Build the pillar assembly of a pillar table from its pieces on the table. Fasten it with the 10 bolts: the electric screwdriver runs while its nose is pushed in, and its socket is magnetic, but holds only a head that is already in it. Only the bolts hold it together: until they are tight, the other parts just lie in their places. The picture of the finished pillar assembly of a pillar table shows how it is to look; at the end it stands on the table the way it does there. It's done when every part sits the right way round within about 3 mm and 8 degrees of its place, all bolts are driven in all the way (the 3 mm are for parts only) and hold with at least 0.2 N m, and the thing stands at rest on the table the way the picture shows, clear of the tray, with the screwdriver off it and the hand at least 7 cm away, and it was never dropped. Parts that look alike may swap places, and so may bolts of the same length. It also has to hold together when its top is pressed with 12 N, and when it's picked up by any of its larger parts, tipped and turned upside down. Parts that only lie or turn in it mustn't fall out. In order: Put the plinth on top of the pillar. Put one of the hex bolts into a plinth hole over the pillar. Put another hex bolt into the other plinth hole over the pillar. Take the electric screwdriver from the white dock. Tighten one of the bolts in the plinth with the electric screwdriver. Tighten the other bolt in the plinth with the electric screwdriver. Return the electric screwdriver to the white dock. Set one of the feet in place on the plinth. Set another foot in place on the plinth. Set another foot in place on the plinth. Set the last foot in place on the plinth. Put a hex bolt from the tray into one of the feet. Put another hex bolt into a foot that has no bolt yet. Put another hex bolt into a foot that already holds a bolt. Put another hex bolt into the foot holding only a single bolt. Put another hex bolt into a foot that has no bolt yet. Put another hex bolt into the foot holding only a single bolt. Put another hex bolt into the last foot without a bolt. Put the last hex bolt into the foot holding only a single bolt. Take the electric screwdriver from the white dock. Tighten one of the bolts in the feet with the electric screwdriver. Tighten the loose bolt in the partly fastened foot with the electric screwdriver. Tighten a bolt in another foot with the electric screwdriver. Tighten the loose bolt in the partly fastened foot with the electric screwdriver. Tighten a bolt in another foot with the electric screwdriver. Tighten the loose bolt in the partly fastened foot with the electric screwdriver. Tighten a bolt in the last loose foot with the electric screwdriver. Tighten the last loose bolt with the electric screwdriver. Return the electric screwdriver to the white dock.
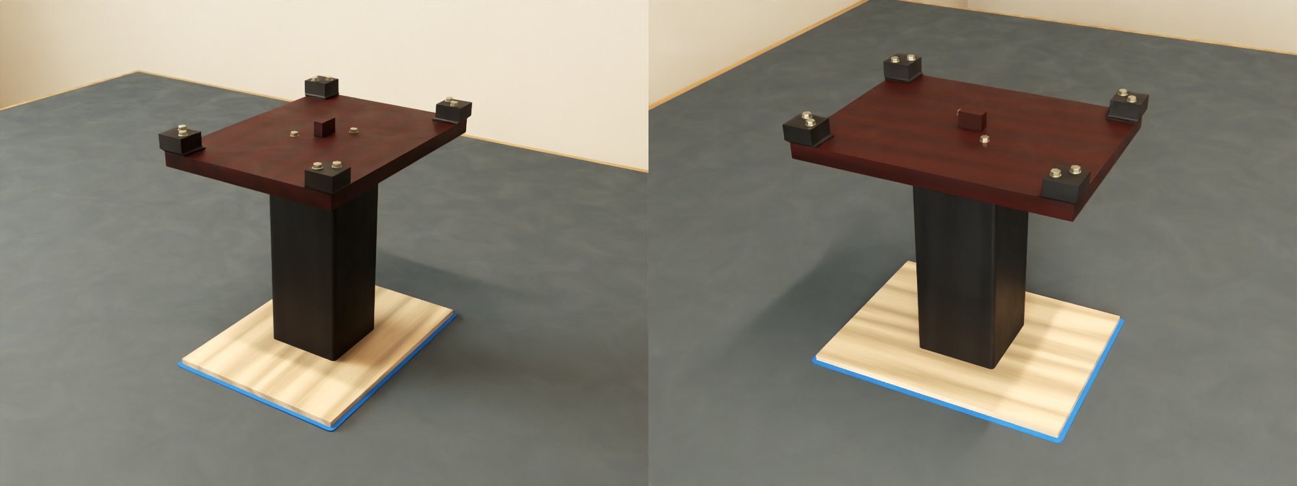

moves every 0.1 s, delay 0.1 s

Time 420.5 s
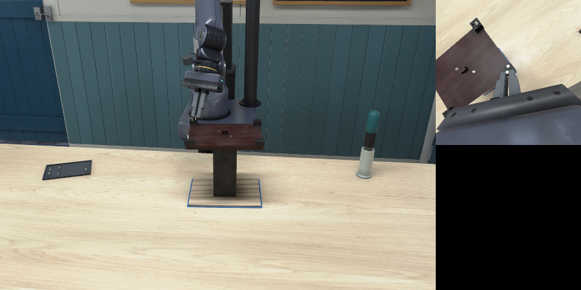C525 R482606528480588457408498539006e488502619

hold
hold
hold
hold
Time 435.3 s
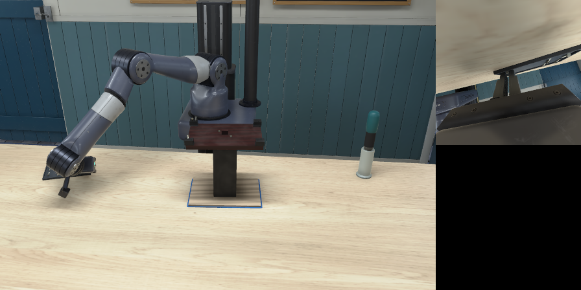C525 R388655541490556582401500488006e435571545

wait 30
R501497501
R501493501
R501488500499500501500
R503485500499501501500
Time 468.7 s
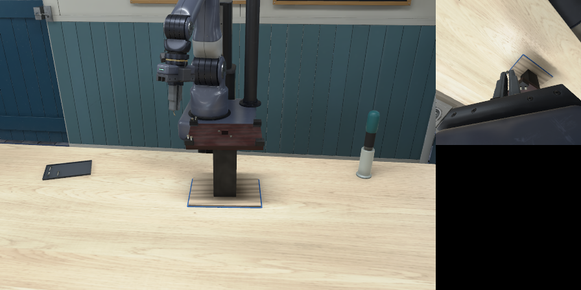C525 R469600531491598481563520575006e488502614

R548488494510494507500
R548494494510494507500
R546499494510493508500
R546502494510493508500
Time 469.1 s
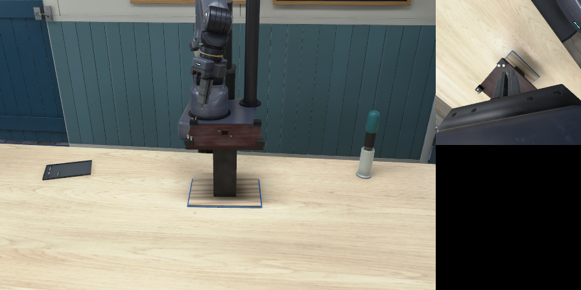C525 R490595528479598494552517584006e489502609

R548504494511493508500
R548504493511493508500
R548504492510493508500
R545505494509494508500
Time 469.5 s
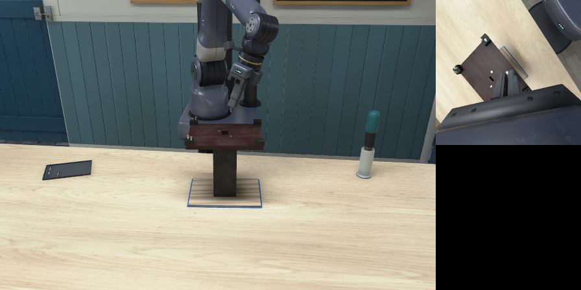C525 R511596525466594506541509591006e498505593

R540506495508494507500
R530508496506495505500
R520509498504497503500
R510508499502499501500
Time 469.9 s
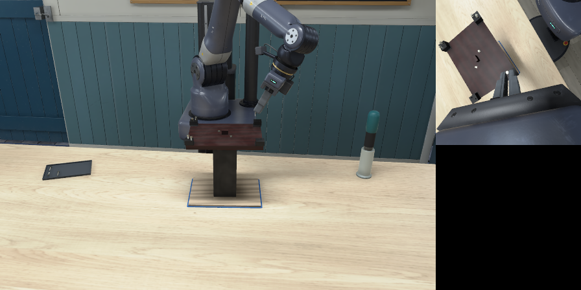C525 R528599523456589512533503594006e511511581

R502506500501500500500
R499504500
hold
hold
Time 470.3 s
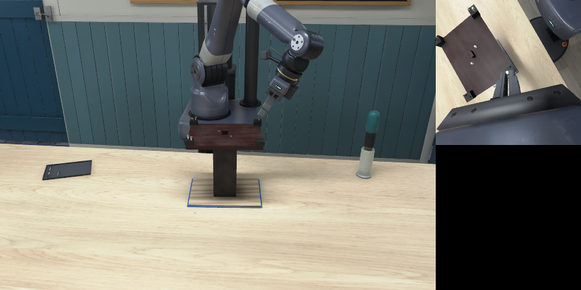C525 R529602522455588514533502594006e513513578

hold
hold
R499499501
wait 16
R499500501
R499501501
R499502501
hold
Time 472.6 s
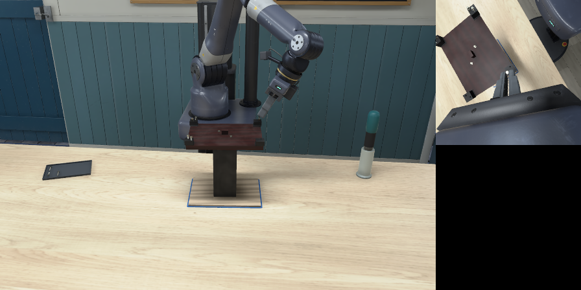C525 R529602523455588514533502594006e513513578

R498500501
R498500500
R499500500
hold
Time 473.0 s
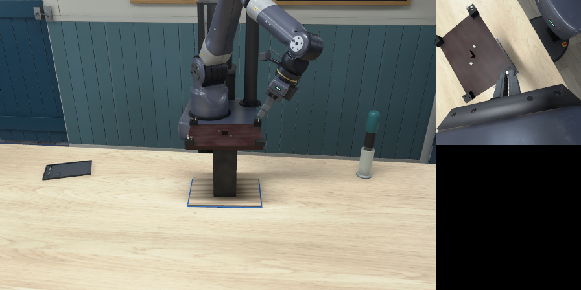C525 R529603523455588514533502594006e513513578

R499500501
R499501501
hold
R499501501
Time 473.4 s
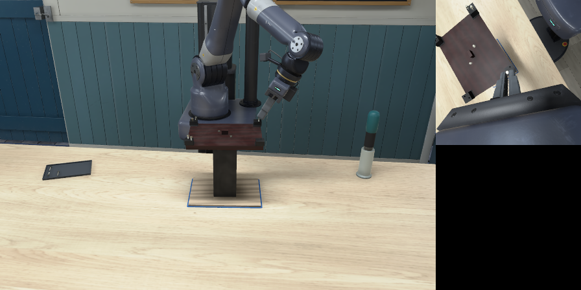C525 R529603523455588514533502594006e513514578

R499501501
R499502501
R499504500
R499505500
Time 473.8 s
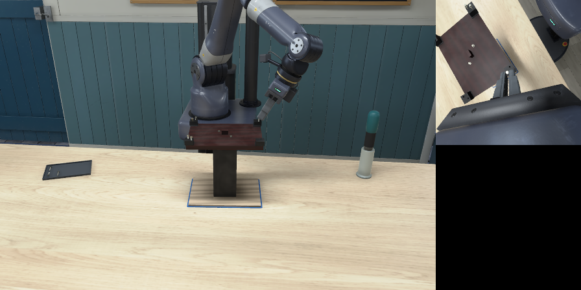C525 R529604523455588514533502594006e514514578

R498504500
R498502501
hold
hold
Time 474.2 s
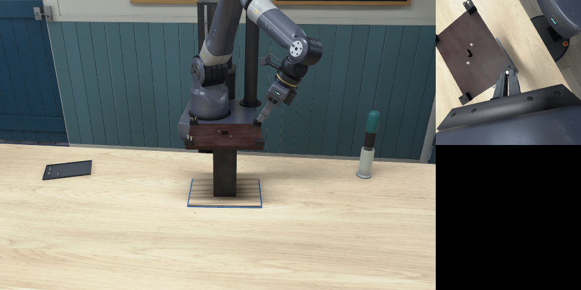C525 R529606523455588514533502594006e514514577

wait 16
R499499501500500500515
R499499501500500500506
R499500500
R499500500
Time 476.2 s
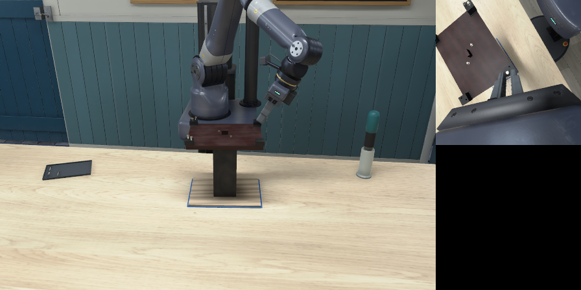C525 R529606523455588514533502594012e514514577

hold
hold
hold
hold
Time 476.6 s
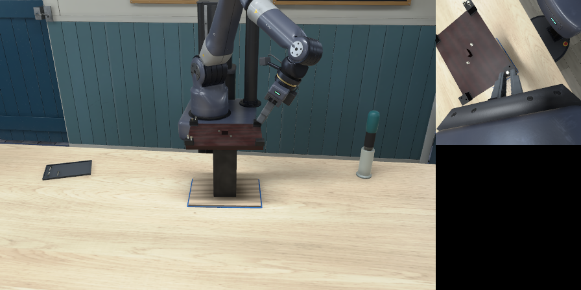C525 R529606522455588514533502594012e514514577

hold
hold
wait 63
R499499501
R499497501
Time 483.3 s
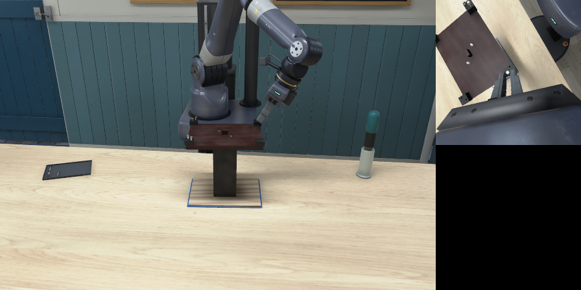C525 R529606522455588514533502594012e514514577

R500494501
R500490501
R498486501501499499500
R491485501502496498500
